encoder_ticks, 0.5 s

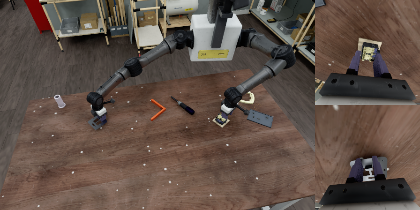R joints 61 61 -50 29 71 -85 9, 469 -766 784, -1 -1 -100, 71 70 -1, 27. L joints 108 10 -125 91 -68 64 110, 519 27 847, -5 6 -100, 65 -75 -8, 35. Torso joints 217. Base. Camera 1288 -386 1824, -66 -1 -75, 1 100 -2
2745,2745,1474,2382,2853,1078,2156,27,3278,2166,629,3083,1276,2776,3295,35,217,0,0,2048

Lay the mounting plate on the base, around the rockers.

2744,2746,1474,2383,2853,1078,2156,0,3278,2166,630,3083,1276,2776,3295,35,217,0,0,2048
